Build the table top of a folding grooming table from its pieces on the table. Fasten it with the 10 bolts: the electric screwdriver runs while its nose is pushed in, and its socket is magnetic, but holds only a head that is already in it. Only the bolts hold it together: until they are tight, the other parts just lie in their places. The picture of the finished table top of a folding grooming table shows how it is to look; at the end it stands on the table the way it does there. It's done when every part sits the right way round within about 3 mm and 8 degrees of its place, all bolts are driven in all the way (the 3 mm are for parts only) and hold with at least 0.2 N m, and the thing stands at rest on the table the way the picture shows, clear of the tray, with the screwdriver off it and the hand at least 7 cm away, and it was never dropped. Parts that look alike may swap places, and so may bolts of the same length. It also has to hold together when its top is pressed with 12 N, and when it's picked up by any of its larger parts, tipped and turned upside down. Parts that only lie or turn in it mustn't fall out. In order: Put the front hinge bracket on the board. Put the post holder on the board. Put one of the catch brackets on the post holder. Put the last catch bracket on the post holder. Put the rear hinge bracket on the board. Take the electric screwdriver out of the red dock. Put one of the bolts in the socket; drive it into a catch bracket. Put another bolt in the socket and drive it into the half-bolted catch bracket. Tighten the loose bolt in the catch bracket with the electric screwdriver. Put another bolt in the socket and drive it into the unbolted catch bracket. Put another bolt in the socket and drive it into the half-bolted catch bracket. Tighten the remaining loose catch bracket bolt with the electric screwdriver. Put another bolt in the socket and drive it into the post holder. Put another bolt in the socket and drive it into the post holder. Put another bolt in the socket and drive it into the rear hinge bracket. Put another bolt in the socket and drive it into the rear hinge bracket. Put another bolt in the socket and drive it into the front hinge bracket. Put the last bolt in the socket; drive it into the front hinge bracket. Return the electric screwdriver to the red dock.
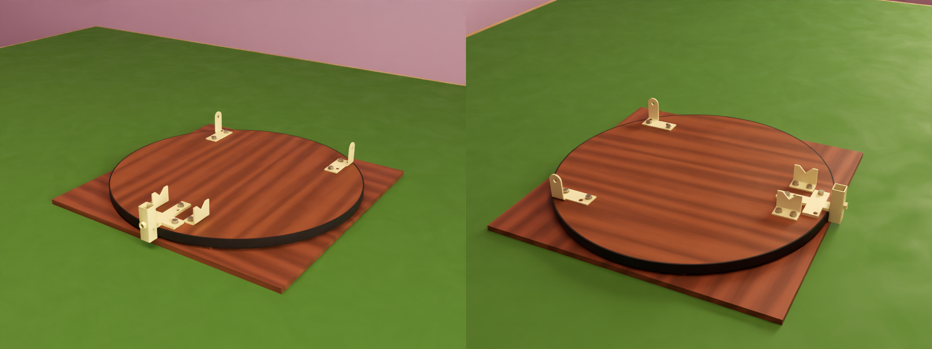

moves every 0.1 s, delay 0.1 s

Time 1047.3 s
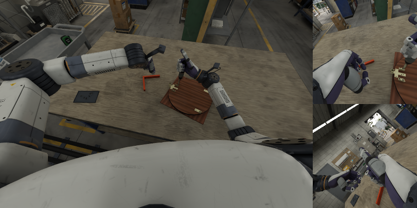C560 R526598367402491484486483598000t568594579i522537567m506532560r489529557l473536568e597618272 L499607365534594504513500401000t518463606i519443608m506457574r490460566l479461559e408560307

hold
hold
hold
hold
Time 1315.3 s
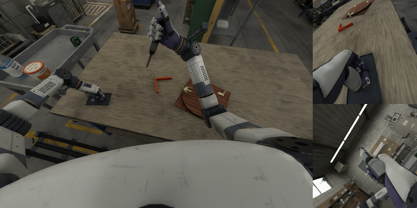C560 R496545352431463438448467579000t568594580i522536566m506532559r489529556l473536568e570613297 L407649343506597478402502479000t517463607i518443608m506457574r490460566l479461559e379581275

L499505499
L500506499
L500505500
L500505500
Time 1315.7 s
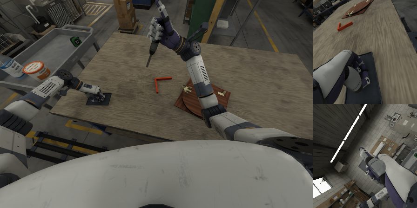C560 R496545352431463438448467579000t568594580i522536566m506532559r489529556l473536568e570613297 L406651343506597478402502479000t517463607i518443608m506457574r490460566l479461559e380582275

L500500500
hold
hold
hold
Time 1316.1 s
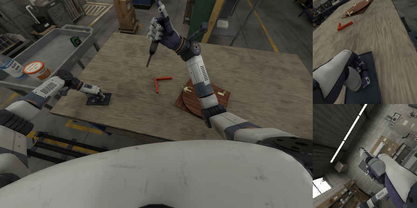C560 R496545352431463438448467579000t568594580i522536566m506532559r489529556l473536568e570613297 L406651343506597478402502479000t517462607i518443608m506457574r490460566l479461559e380582275

hold
hold
hold
hold
Lt500501500
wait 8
Lt501500500
hold
hold
hold
Lt499500500
L500501500t500496500i501505500
hold
Lt500496500i501505499
